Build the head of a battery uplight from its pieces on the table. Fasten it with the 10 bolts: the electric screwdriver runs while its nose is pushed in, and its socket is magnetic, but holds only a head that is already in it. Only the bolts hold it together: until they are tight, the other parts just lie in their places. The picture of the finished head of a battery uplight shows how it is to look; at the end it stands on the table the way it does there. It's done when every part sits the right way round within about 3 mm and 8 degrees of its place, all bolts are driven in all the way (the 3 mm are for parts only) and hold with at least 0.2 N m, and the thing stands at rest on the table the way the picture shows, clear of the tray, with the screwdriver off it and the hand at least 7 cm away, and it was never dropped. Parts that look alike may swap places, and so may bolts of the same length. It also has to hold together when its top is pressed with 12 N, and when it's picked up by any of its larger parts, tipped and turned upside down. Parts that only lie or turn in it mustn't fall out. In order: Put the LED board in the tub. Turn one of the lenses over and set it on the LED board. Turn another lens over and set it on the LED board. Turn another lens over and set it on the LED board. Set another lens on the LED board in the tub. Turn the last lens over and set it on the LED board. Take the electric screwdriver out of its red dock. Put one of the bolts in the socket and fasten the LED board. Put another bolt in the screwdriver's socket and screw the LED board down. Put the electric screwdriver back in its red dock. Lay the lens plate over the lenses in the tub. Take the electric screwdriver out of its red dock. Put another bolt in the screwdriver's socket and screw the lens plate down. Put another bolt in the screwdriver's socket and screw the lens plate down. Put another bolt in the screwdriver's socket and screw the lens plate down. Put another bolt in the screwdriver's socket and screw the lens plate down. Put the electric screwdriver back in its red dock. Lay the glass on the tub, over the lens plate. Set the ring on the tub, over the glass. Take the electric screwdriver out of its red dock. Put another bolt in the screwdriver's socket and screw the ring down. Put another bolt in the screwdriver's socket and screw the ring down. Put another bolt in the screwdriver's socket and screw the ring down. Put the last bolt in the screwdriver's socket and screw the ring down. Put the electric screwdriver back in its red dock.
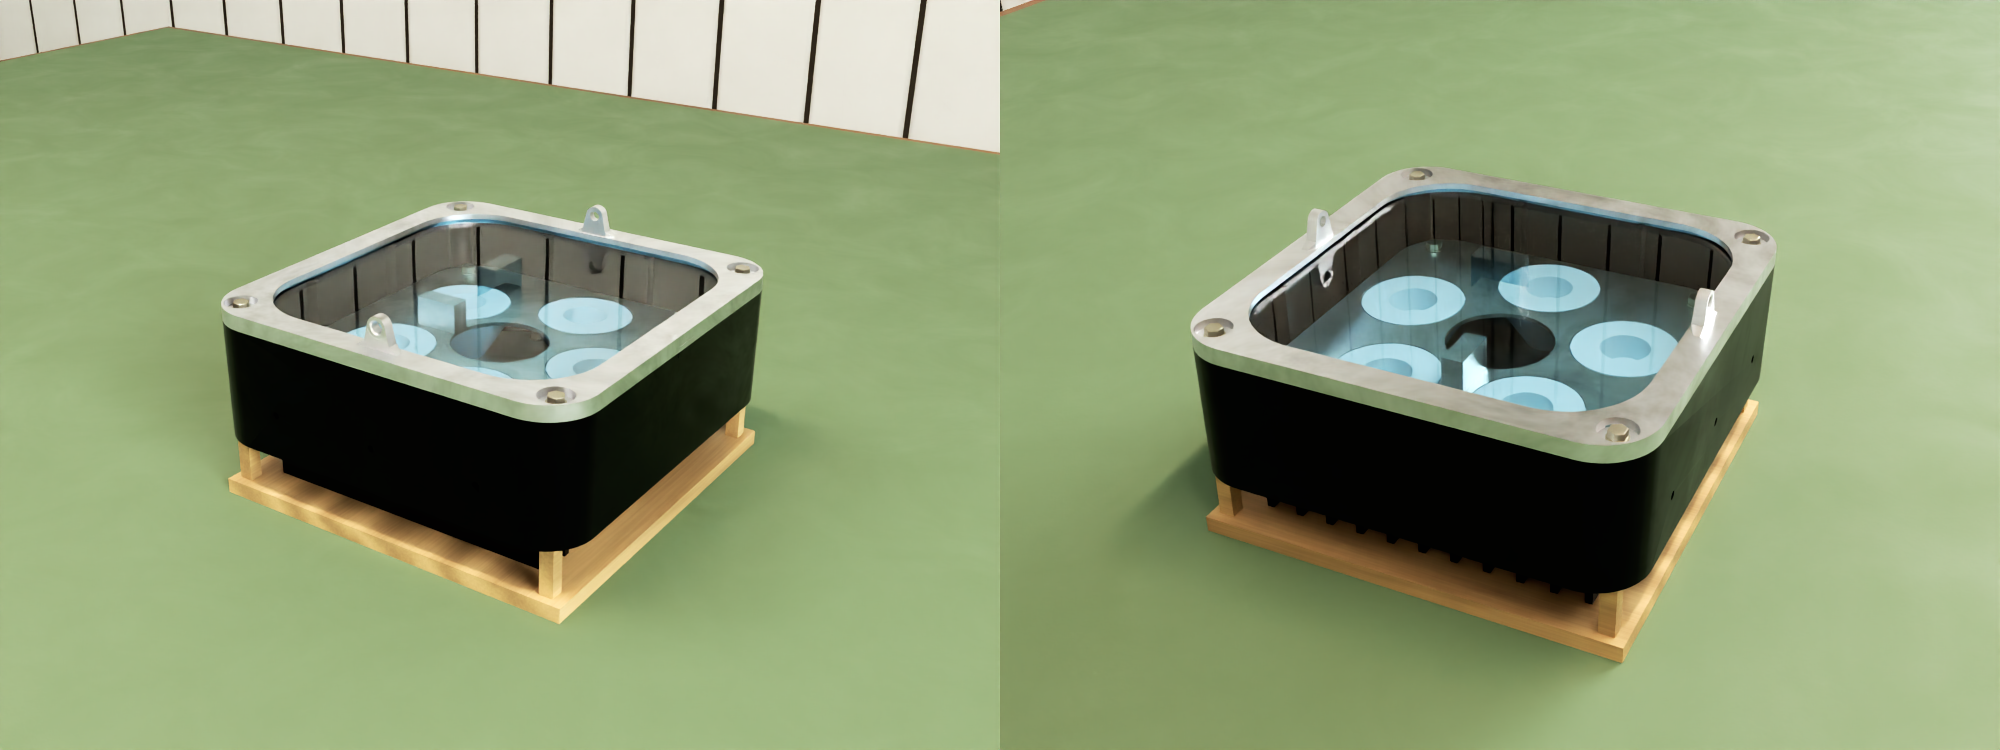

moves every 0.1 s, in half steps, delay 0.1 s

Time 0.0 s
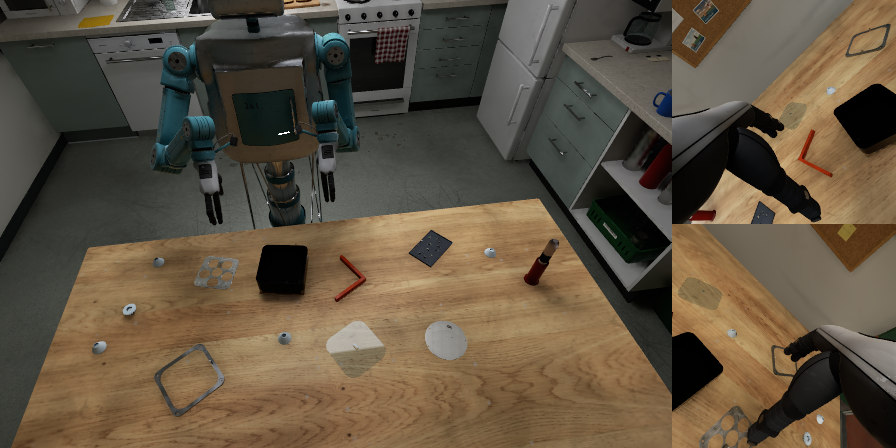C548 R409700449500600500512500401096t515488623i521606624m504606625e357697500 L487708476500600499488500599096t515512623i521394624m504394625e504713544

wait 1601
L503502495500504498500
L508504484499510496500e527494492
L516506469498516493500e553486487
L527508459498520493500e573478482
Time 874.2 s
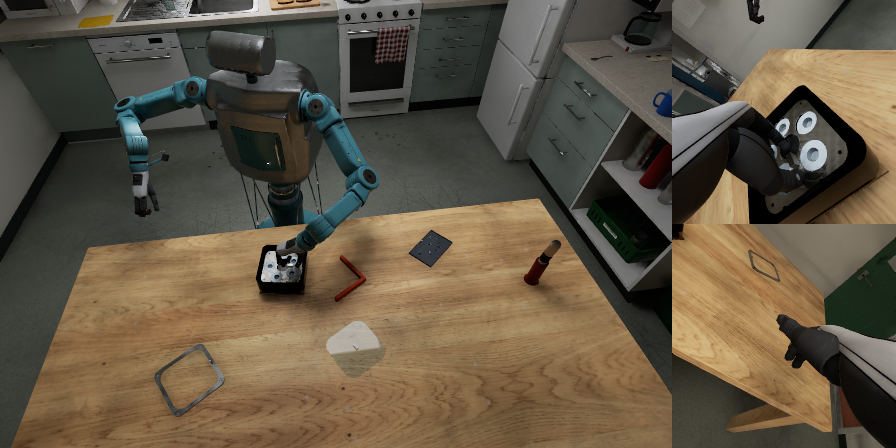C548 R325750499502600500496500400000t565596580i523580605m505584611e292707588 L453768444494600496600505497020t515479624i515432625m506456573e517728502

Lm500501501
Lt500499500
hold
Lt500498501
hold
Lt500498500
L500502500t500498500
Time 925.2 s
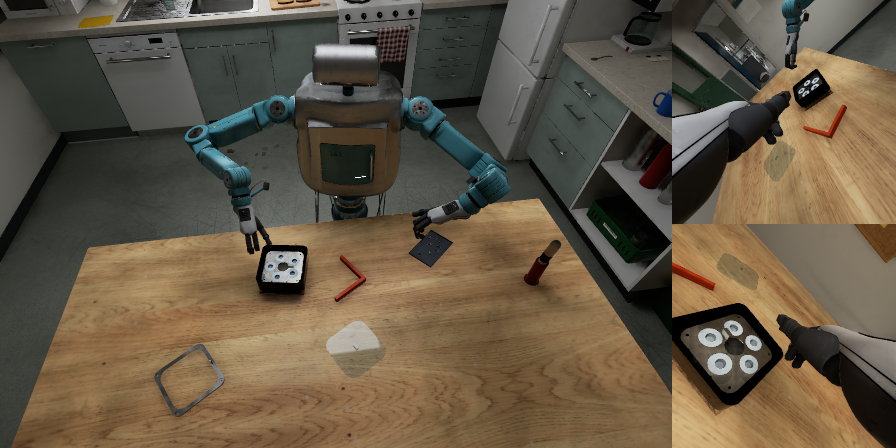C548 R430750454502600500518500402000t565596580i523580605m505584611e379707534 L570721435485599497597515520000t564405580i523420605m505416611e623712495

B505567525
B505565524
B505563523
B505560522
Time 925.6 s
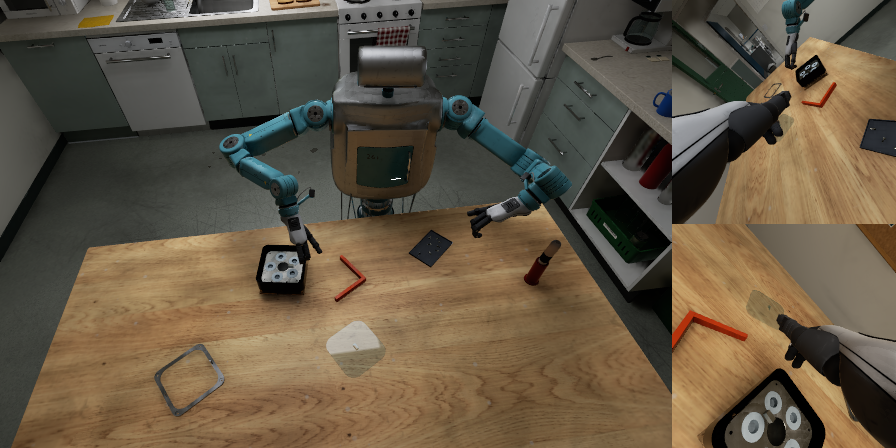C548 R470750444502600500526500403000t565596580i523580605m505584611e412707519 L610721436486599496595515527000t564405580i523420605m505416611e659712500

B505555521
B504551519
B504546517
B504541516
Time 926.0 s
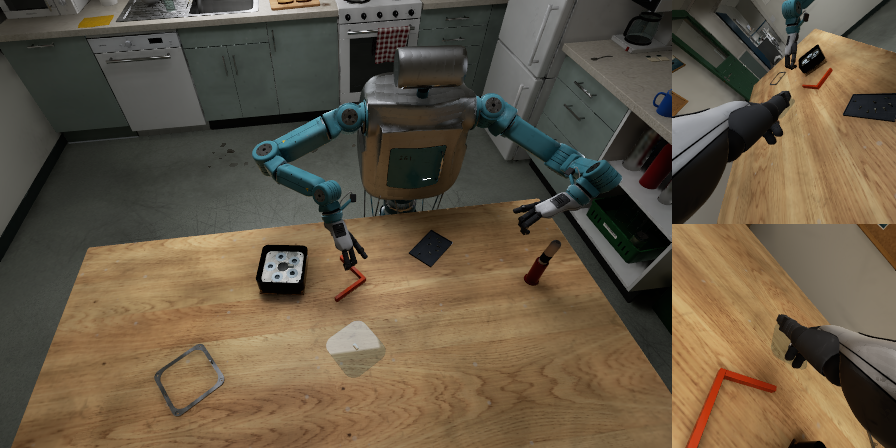C548 R503750438502600501532500405000t565596580i523580605m505584611e441707509 L644721439486599495593515534000t564405580i523420605m505416611e688712506

B503535514
B503529511
B502523508
B501517506
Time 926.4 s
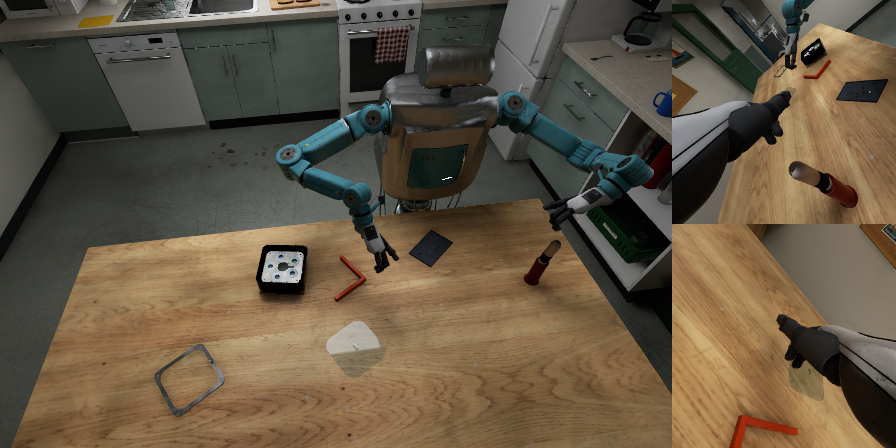C548 R525750435502600501536500407000t565596580i523580605m505584611e459707504 L666721443486599495591515538000t564405580i523420605m505416611e707712511

B501510504
hold
hold
hold
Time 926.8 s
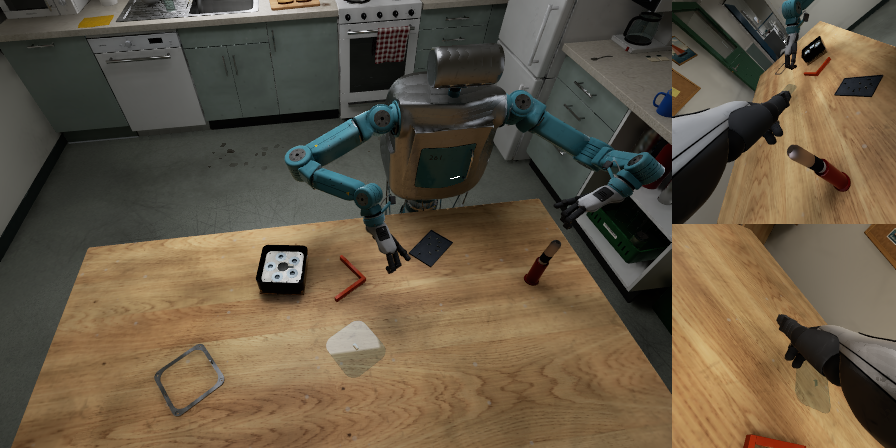C548 R532750434502600501538500407000t565596580i523580605m505584611e465707502 L672721444486599494591515539000t564405580i523420605m505416611e713712513

hold
hold
hold
hold
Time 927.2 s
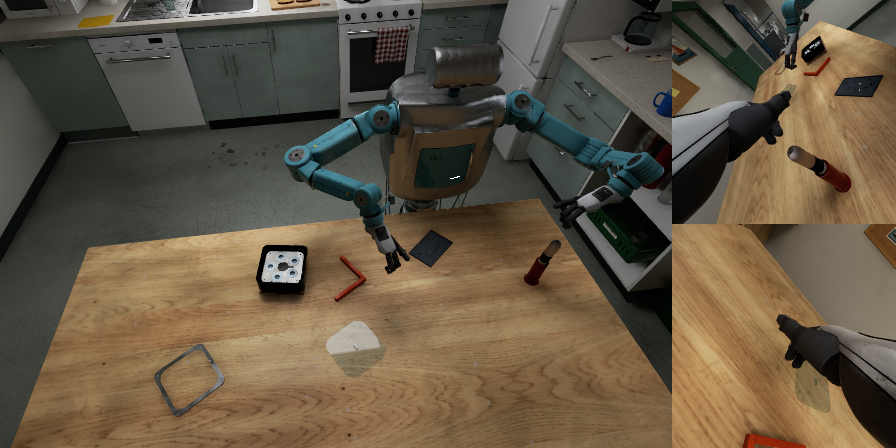C548 R531750434502600501538500407000t565596580i523580605m505584611e465707502 L672721444486599495591515539000t564405580i523420605m505416611e712712513

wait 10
L499502498504498501500
L496506493512494503500
L493512486523490508500
L490520481533484515500
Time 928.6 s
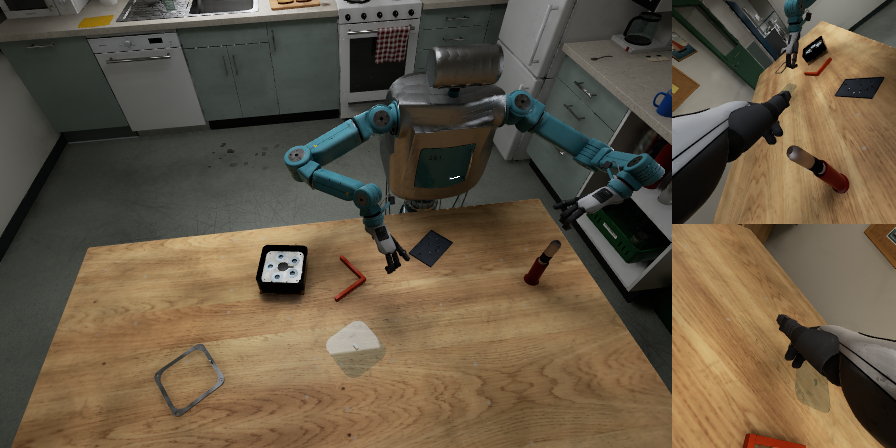C548 R531750434502600501538500407000t565596580i523580605m505584611e465707502 L671722443485599498590514541000t564405580i523420605m505416611e712712511

L489524479541478519500
L488526476544476524500
L488528476543476525500
L489528477541476527500
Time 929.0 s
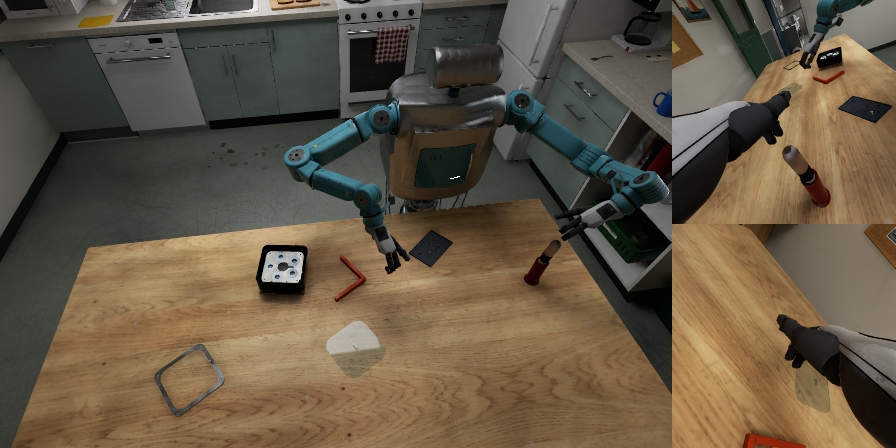C548 R531750434502600501538500407000t565596580i523580605m505584611e465707502 L668726440470593523581512557000t564405580i523420605m505416611e707713505

L491528479540474529500
L491528479537474532500
L491530479535474534500
L490532481534474536500
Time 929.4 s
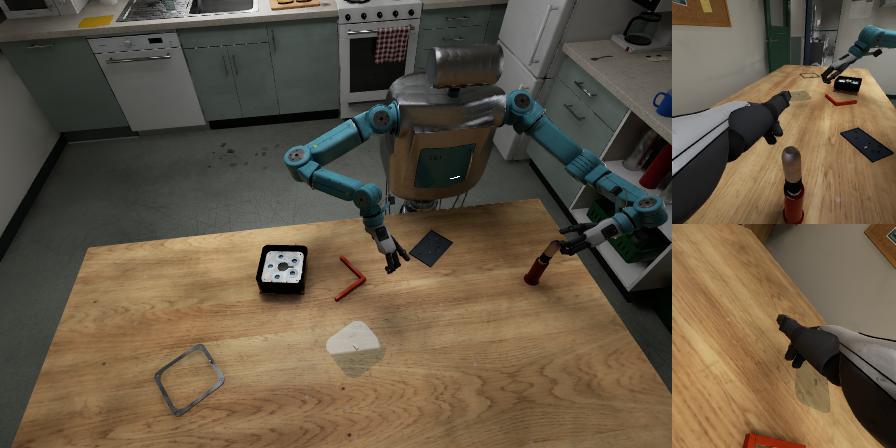C548 R531750434502600501538500407000t565596580i523580605m505584611e465707502 L665732436445573541566507574000t564405580i523420605m505416611e701716500

L488532482532472537500
L488532482529472539500
L489532485526472542500
L489530487524472541500
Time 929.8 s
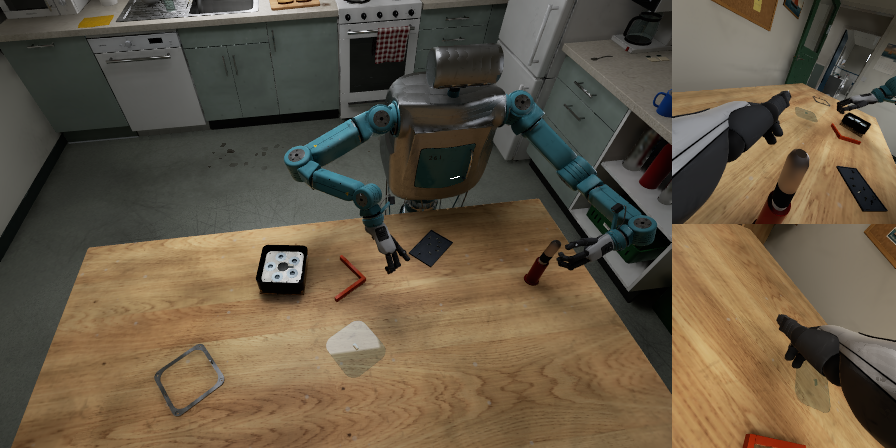C548 R531750434502600501538500407000t565596580i523580605m505584611e465707502 L662737432420543542548503587000t564405580i523420605m505416611e697723500

L484528498518478534500
L476522512512484526500
L471514526506490516500
L468508537e514532557
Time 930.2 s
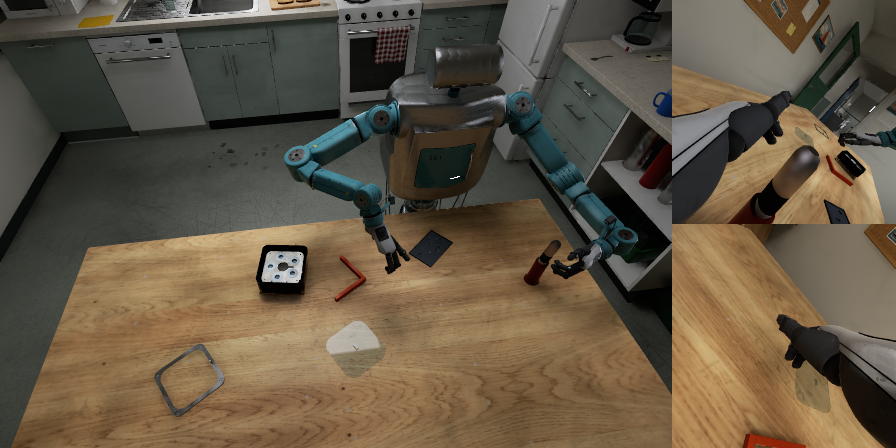C548 R531750434502600501538500407000t565596580i523580605m505584611e465707502 L658742431406515532533500595000t564405580i523420605m505416611e694733507

L471506542
L479504540i500502499m500501499
L491502535i500506496m500507495
L499500529t499499500i500506496
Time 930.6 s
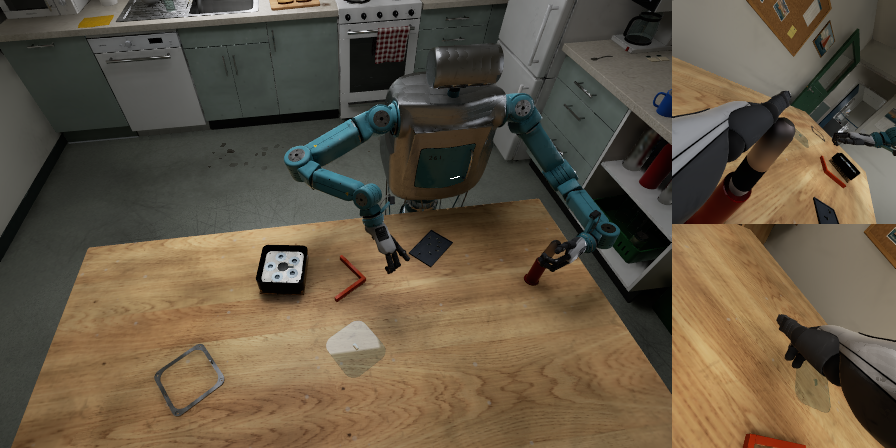C548 R531750434502600501538500407000t565596580i523580605m505584611e465707502 L652743439406512530531500595000t564405580i523420605m505417611e697739518

L505500520t498499500i500506497m500506496
L505500512i500505497m500506497
L502500507i500506497m500506496
Lt502501500i499506496m500507496
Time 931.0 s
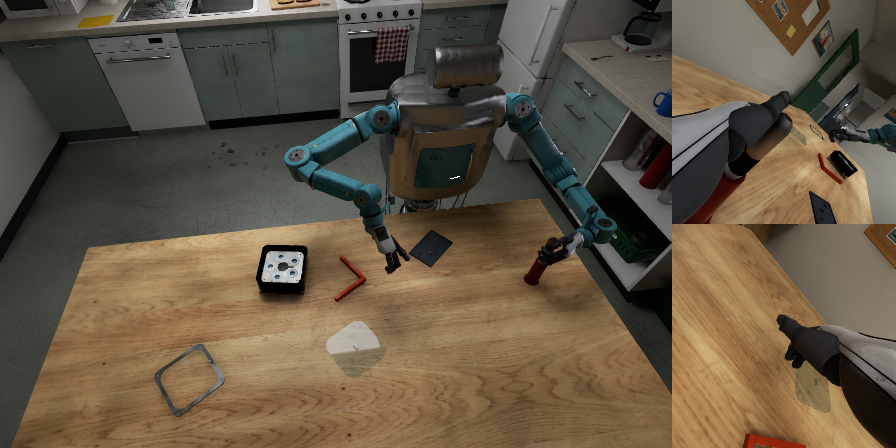C548 R531750434502600501538500407000t565596580i523580605m505584611e465707502 L652743443406512530531500595000t562403579i523428600m505425605e699740523

Li499506496m500506496
Li500505496m500506496
Li500506495m500506495
Li500506495m500506495
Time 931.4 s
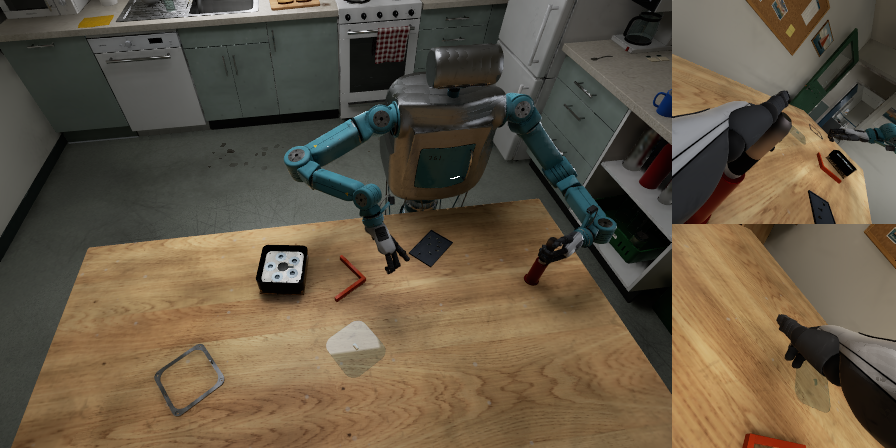C548 R531750434502600501538500407000t565596580i523580605m505584611e465707502 L652743444406512531531500595000t563403579i522433597m505433600e699740523

Li500506495m500506494
Li500506495
Lm500504495
Lm500504495
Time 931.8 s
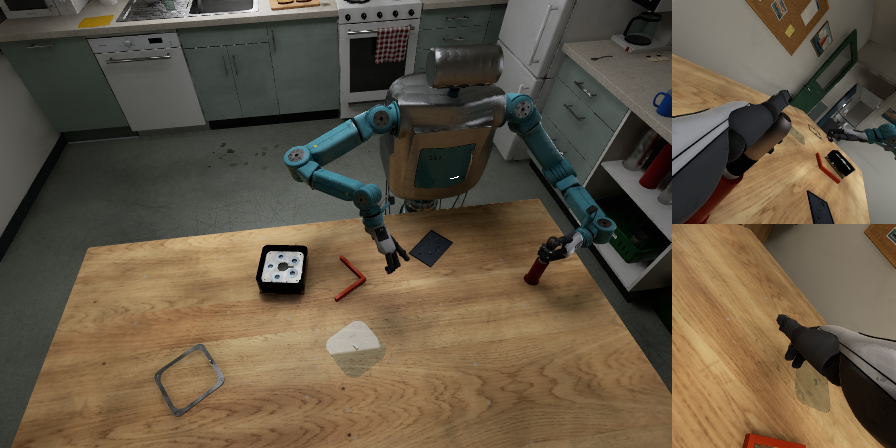C548 R531750434502600501538500407000t565596580i523580605m505584611e465707502 L652743444406511531532500595000t564404578i523437595m505437597e699740523

Li500504496m500504496
Lm500504495
Li499504496m500504495
Li499504496m500504495
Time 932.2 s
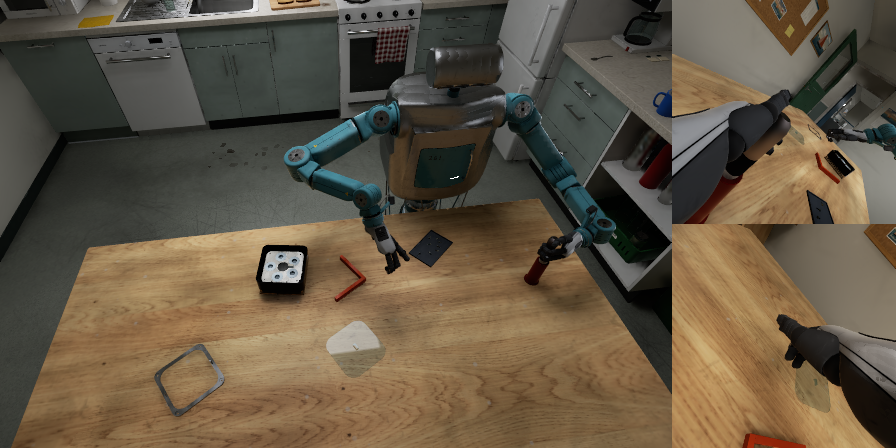C548 R531750434502600501538500407000t565596580i523580605m505584611e465707502 L652743444406511531532500595000t565404578i523439594m505440596e699740523

hold
L506502500i500504496m500504495
Li500504495
Lm501504495
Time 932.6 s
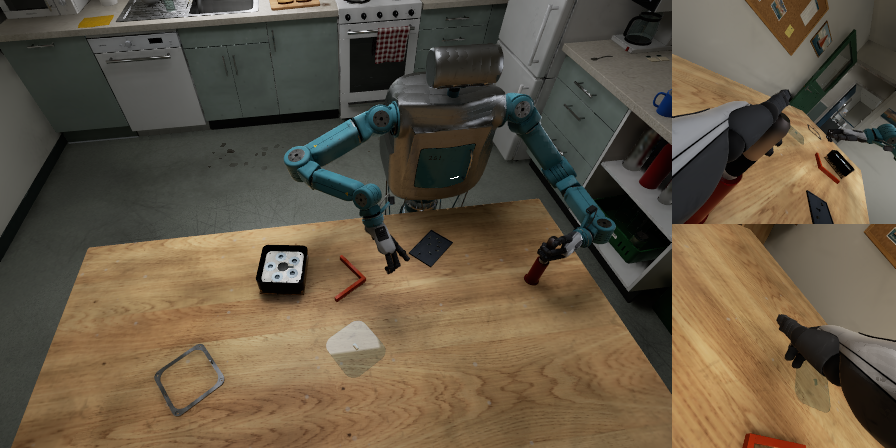C548 R531750434502600501538500407000t565596580i523580605m505584611e465707502 L651743444406511531532500595000t565404578i522441594m504441595e699740523

Li500504495
Lm501504495
Li501504495m500504495
hold
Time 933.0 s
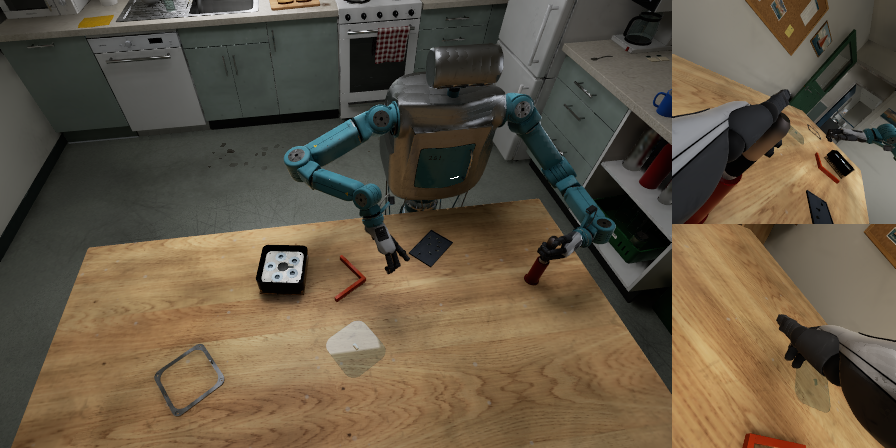C548 R531750434502600501538500407000t565596580i523580605m505584611e465707502 L651743444406511531532500595000t565404578i521443593m505444595e699740523

Li500504495m500504495
hold
hold
Li500504495m500504495
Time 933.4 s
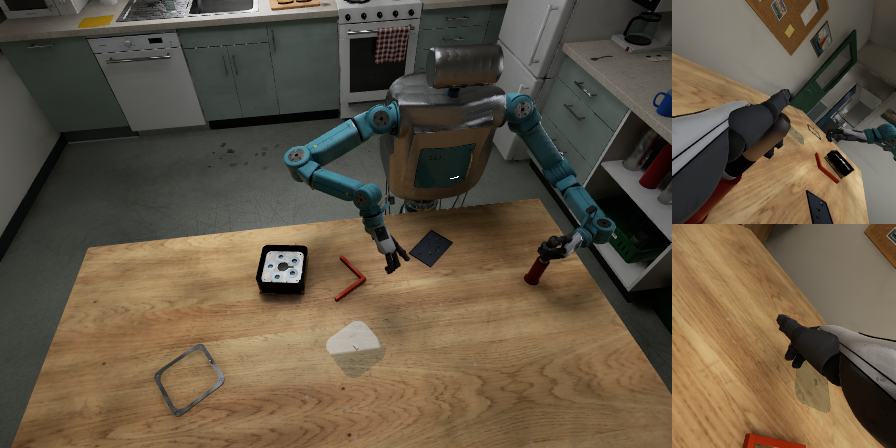C548 R531750434502600501538500407000t565596580i523580605m505584611e465707502 L651743444406511531532500595000t565404578i522445592m505446594e699740523

hold
hold
Li501503494m500503494
Li501503494m500503494
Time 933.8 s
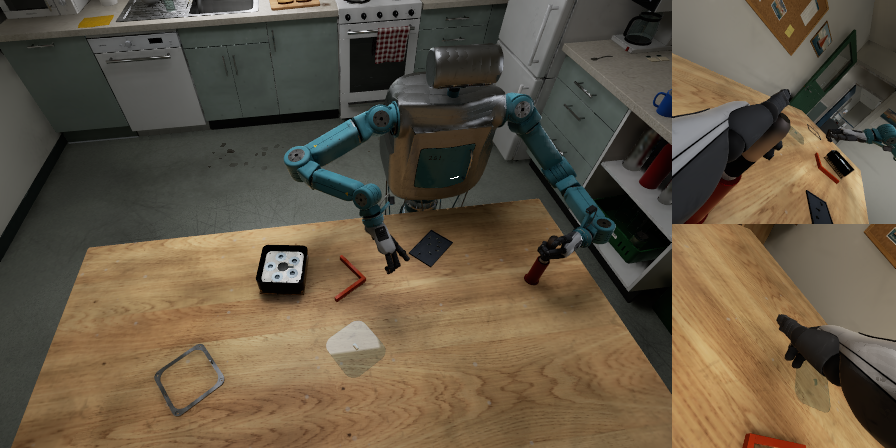C548 R531750434502600501538500407000t565596580i523580605m505584611e465707502 L651743444406511531532500595000t565404578i521447592m505448593e699740523

Lm500503494
Li500503494m500503494
Li500503494m500503494
Li500503494m500503494
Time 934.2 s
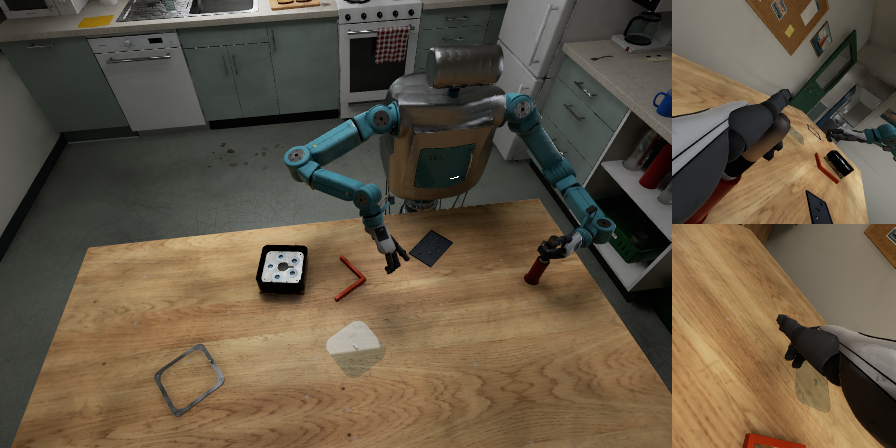C548 R531750434502600501538500407000t565596580i523580605m505584611e465707502 L651743444406510531532500595000t565404578i522448591m505449592e699740523

L507500498500498498500i500503494m500503494
L505500497503498503500i500503494m500503494
L503498495506498508500i500503494m500503494
L502494492510498511500i500503494
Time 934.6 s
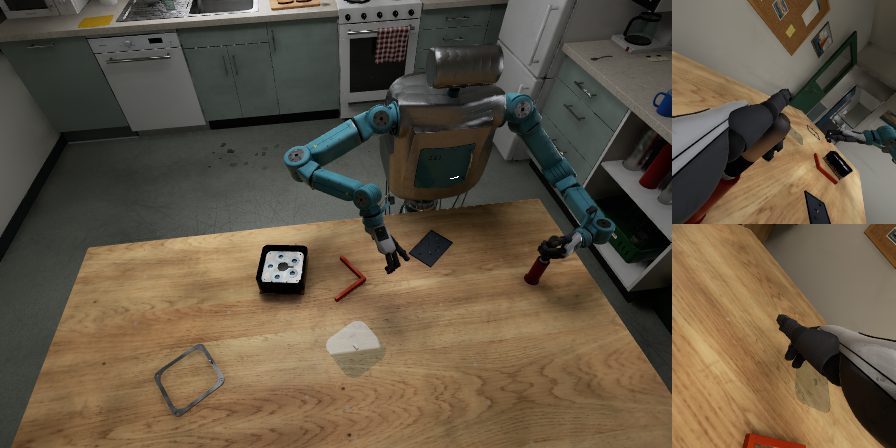C548 R531750434502600501538500407000t565596580i523580605m505584611e465707502 L651743444405508532532499595000t566404578i522449591m505450591e698740523

L500494494511498513500i500503494m500503495
L499492496512498518500i500503494m500503495
L497492495512498518500m500503495
L497492495512498518500i500503495m500502495
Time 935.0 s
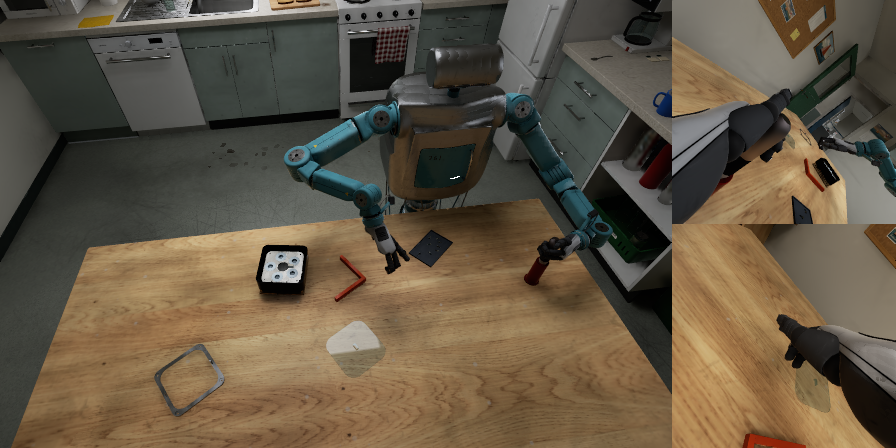C548 R531750434502600501538500407000t565596580i523580605m505584611e465707502 L650741443405495531532494595000t567405578i522452589m505453588e696742522

L495492497514498518500i500503495m500502495
L493492496514500518500i500503495m500502495
L491490496512500518500i500503495m500502495
L493488496511498515500i500502495m500502495
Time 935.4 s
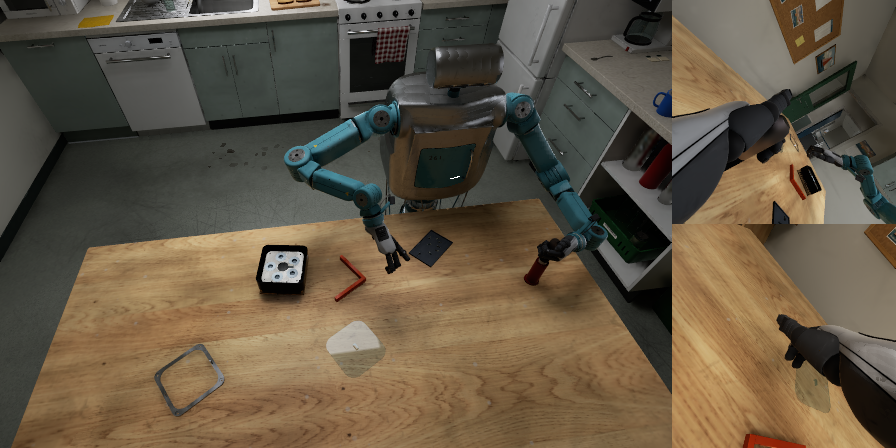C548 R532750434502600501538500407000t565596580i523580605m505584611e465707502 L649738442407479530532489594000t567405579i522454585m505456582e694744522

L494480499508498510500i500502495m500501495
L496472501505500505500i500502495m500501495
L495474503i500502495m500501495
L498480501i500502495m500501495
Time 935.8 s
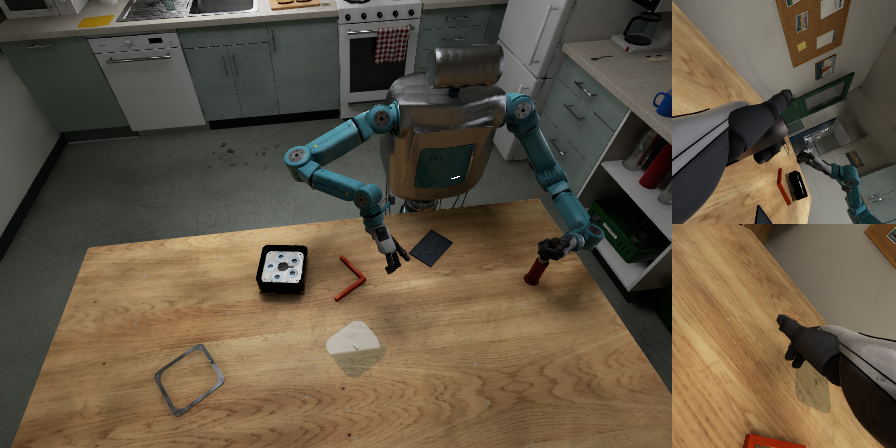C548 R532750434502600501538500407000t565596580i523580605m505584611e465707502 L648734441409470527533486593000t567405579i521457583m505458577e693745523

Li500502495m500501495
Li500502495m500501495
Li501502494m500501495
Lm500501494
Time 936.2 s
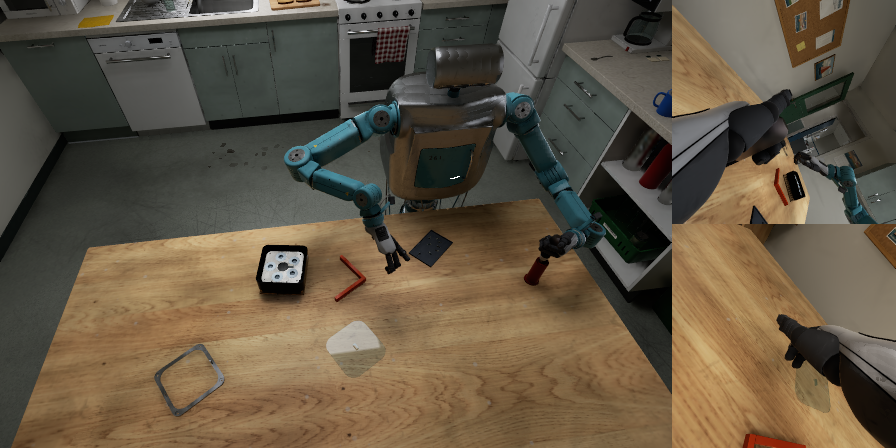C548 R531750434502600501538500407000t565596580i523580605m505584611e465707502 L648732441409470527533486593000t566405579i521459581m505460575e694744523

Li501501494
Li500501494m500500494
Li500501494
Li500501494m501500494
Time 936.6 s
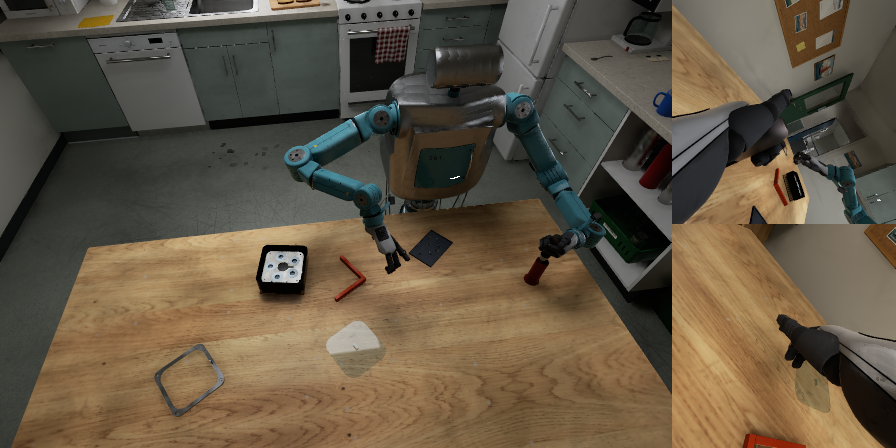C548 R531750434502600501538500407000t565596580i523580605m505584611e465707502 L648732441409469527533486593000t566405579i521461580m505462573e694744523

L500498500
Li501501494m500500494
Li501501494m500500494
Li501501493
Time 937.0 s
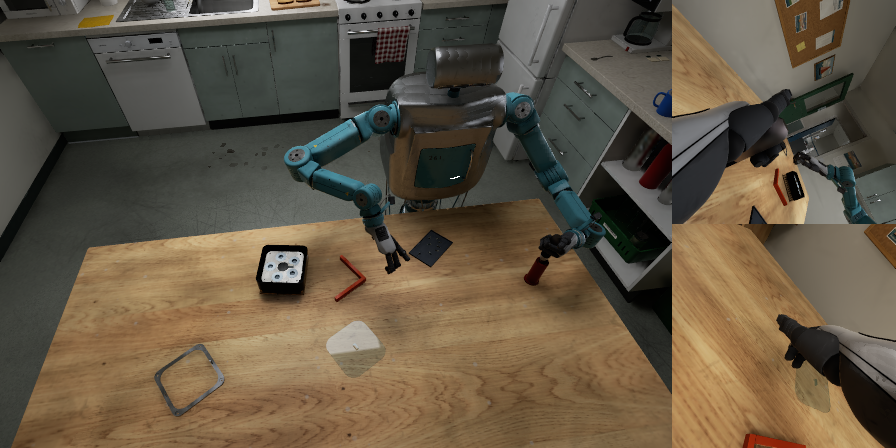C548 R531750434502600501538500407000t565596580i523580605m505584611e465707502 L648732441409469527533486593000t566405579i521463579m505463572e694744523

Lm500499494
Li500500493m500499493
Li500500493
Li501500493
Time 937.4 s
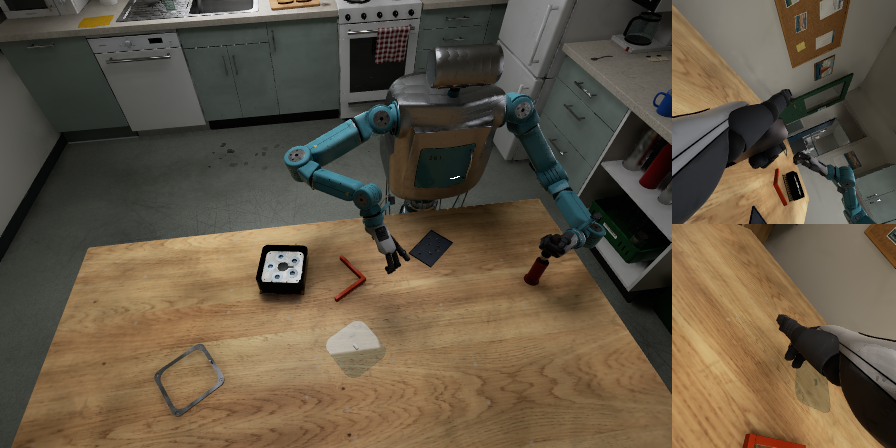C548 R531750434502600501538500407000t565596580i523580605m505584611e465707502 L648732441409469527533486593000t566405579i521465577m505465570e694744523

Li501500493m501499494
Li501500493m501499493
hold
Li501500493
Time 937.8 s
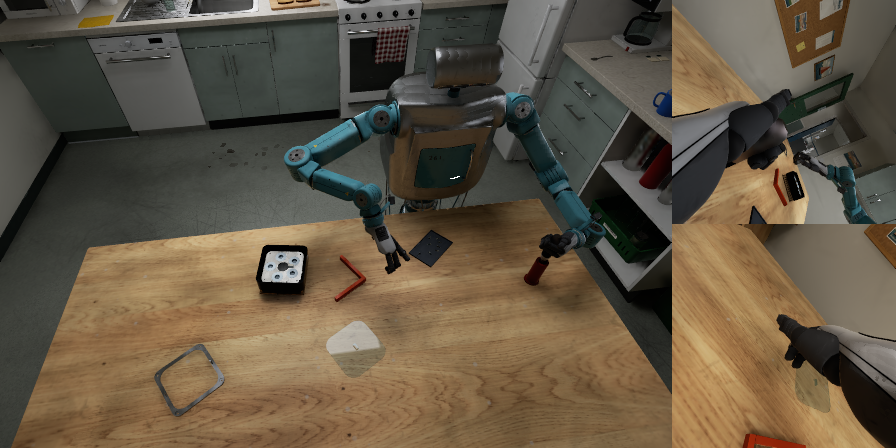C548 R531750434502600501538500407000t565596580i523580605m505584611e465707502 L648732441409469527533486593000t566405579i521466576m505466568e694744523

Li501500493m500498493
Li501500493
Li501500492m500498493
hold
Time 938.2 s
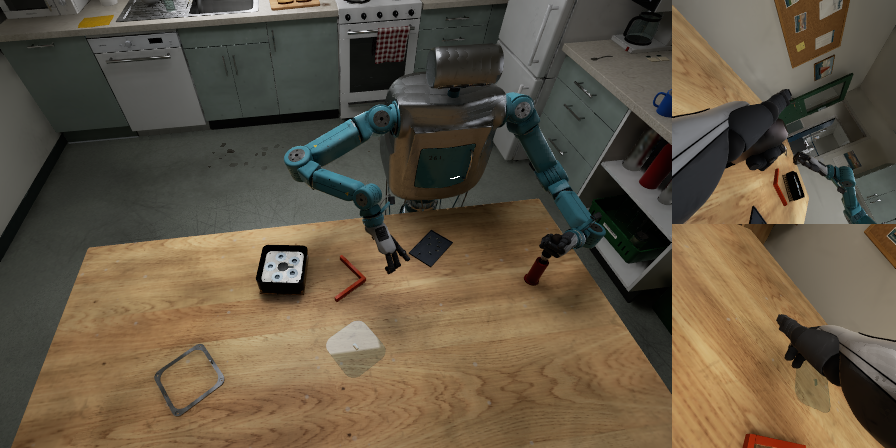C548 R531750434502600501538500407000t565596580i523580605m505584611e465707502 L648732441409469527533486593000t566405579i521468574m505468567e694744523

Li501499492m501498493
Li501499492
Lm501498493
Li501499492
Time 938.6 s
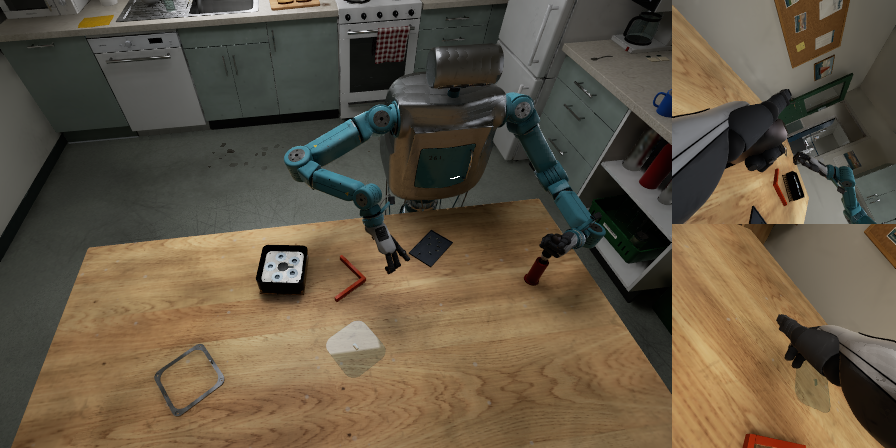C548 R531750434502600501538500407000t565596580i523580605m505584611e465707502 L648732441409469527533486593000t566404578i521469573m505469565e694744523

L500498500m500497493
L500488500m500497493
L498474501
L500454502
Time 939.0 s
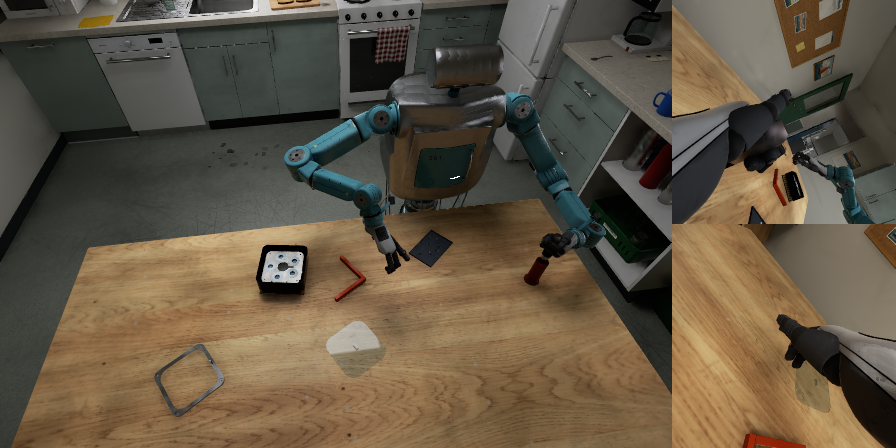C548 R531750434502600501538500407000t565596580i523580605m505584611e465707502 L648731441409469527533486593000t565404578i520470572m505469564e694744523

L500438500
L500428500e525476498
L502424500
L502424500
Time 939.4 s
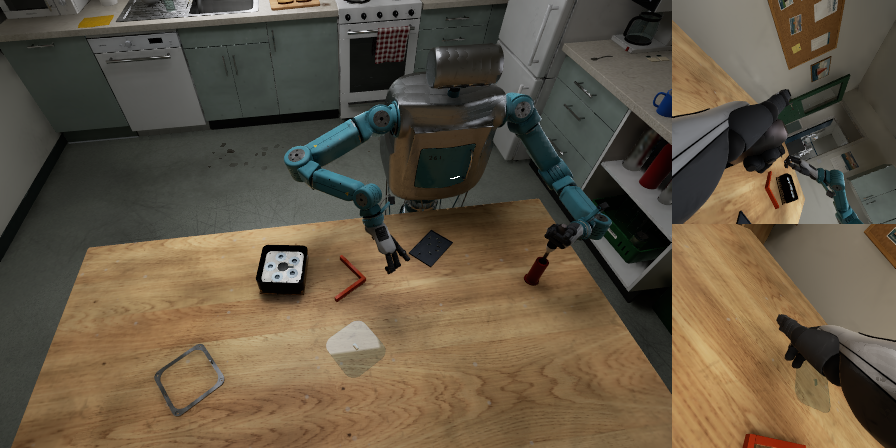C548 R531750434502600501538500407000t565596580i523580605m505584611e465707502 L648719441409469527533486593000t565404578i520470572m505470563e698741523

L500428498
L500442498500498498500
L500460500
L500480500
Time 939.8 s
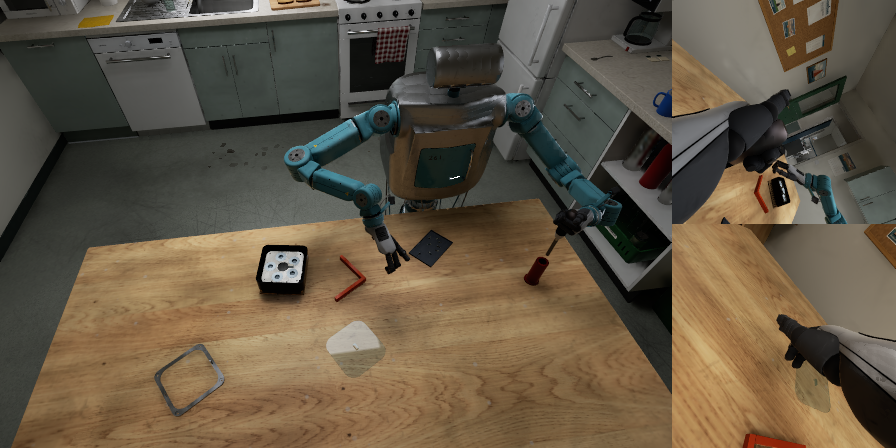C548 R531750434502600501538500407000t565596580i523580605m505584611e465707502 L648704441409469527532486594000t565404578i520470572m505470563e701736521

hold
hold
hold
hold
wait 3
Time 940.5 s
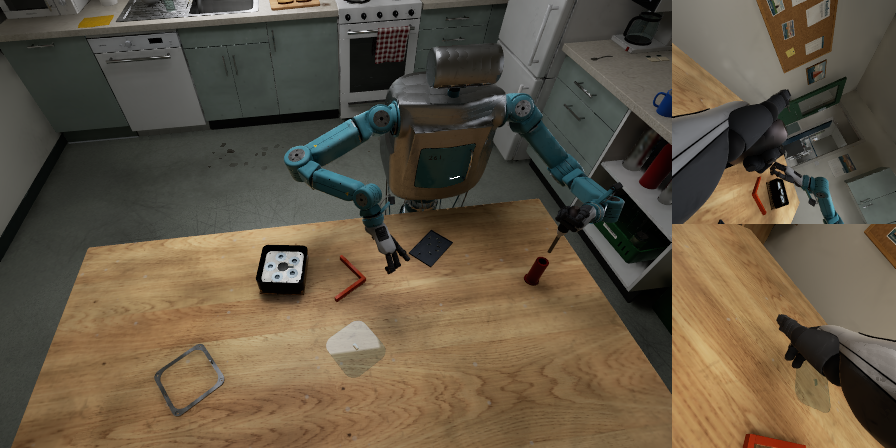C548 R531750434502600501538500407000t565596580i523580605m505584611e465707502 L648701441409469527532486594000t565404578i520470572m505470563e702736521

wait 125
Rt504494504i499502504m500498500
Rt512469520i498508514m500488496
Rt500438537i495518518m500473485
Rt466415539i494518513m501466471
Rt446423524i494513504m501474471
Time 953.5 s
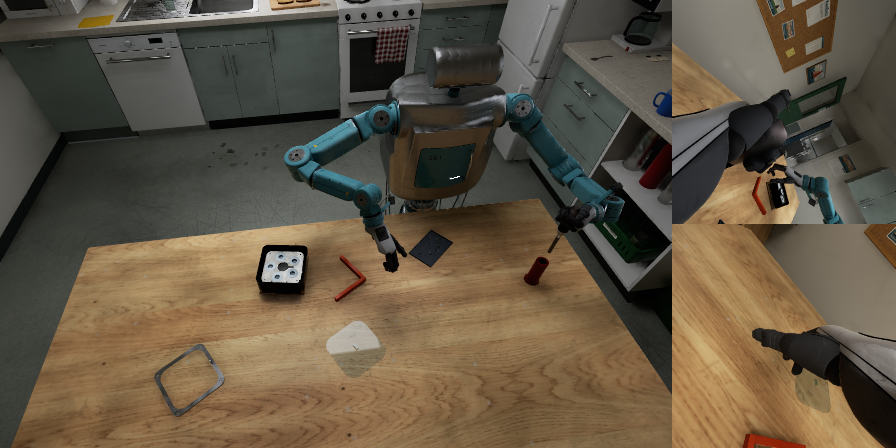C548 R531750434502600501538500407012t573553608i519596623m505563601e465707502 L648701441409469527532486594000t565404578i520470572m505470563e702736521

Rt455453508i497505500m501487481
Rt472476498i499503500
Rt489490498m501498496
Rt494495498
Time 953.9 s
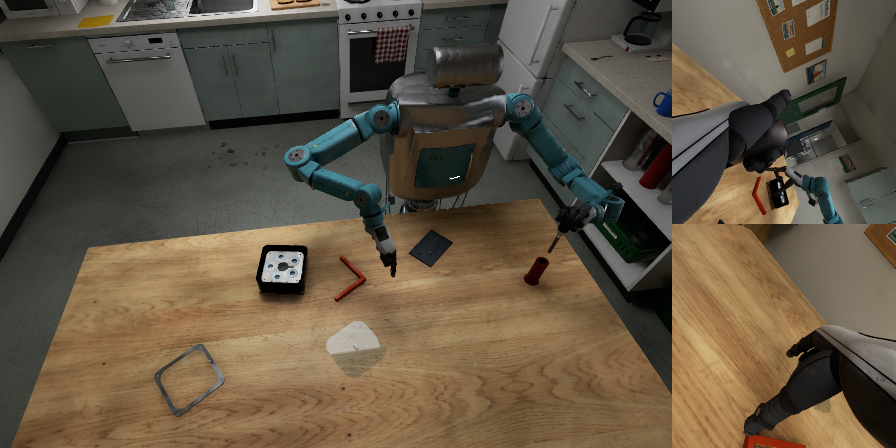C548 R531750434502600501538500407069t519491624i515606624m506544576e465707502 L648701441409469527532486594000t565404578i520470572m505470563e702736521

hold
hold
R502500500t500504501i500497501
R509504506500492500500t500510502i500491501 L489498503500504500500
R521510516502484499500t500514502i500487501 L475498508498508500500
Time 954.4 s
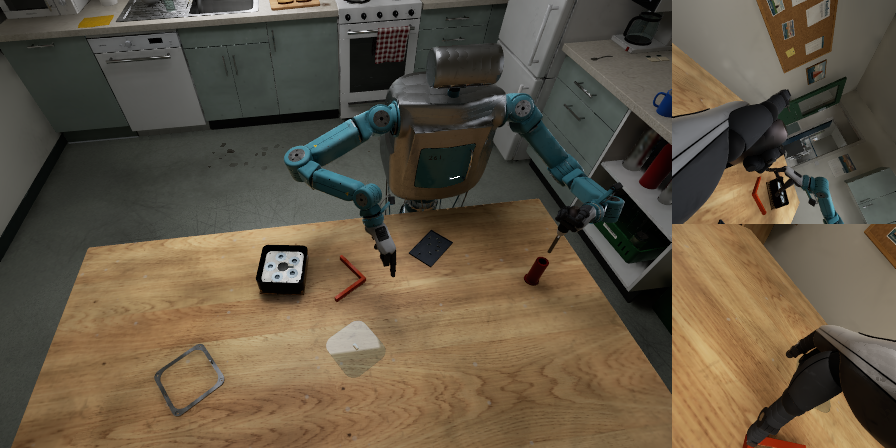C548 R532750434502600501538500407070t516488623i515603624m507543574e465707502 L648701441409469527532486594000t565404578i520470572m505470563e702736521

R539520524503470497500t500512501 L452498519498516501500
R554526532503456497500i500495498 L431498528498524501500e484508483
R562528539505448495500i500494489 L419498533500528502500
R568528540507446496500t499500497i500489483 L418498531500528500500
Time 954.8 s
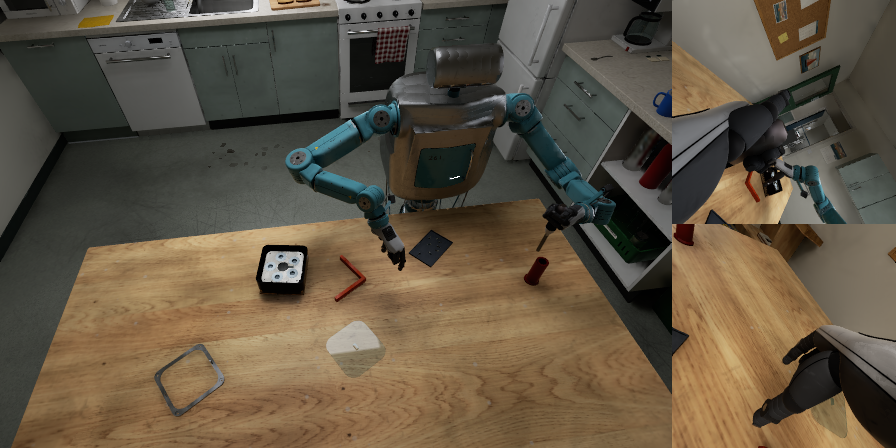C548 R539754439503600503557501418048t516504626i515590626m507543574e466709501 L638701445413468537543487589000t565404578i520470572m505470563e699737518

R572528541507446498500t500505493i501490484 L436498525498522500500
R572530543507446498500t500510485i501491491 L459500516498514500500
R569530545509446498500t500510484i501490498 L481500510
R569530545508446500500t500510488i501489500
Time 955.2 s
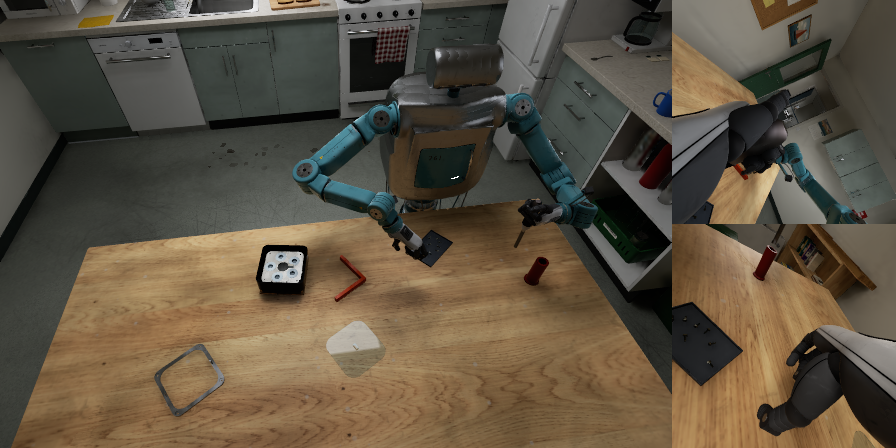C548 R555760448503600509585503447035t516510618i516576608m507543574e473716495 L625701452420468551557488581000t565404578i520470572m505470563e694739513

R570530543506444500500t501510494i502489500 L500500500
R572528543506444500500t501510498i501495500
R571528545508446502500t501510500i500496500
R569528545508446502500t501507500i500498500
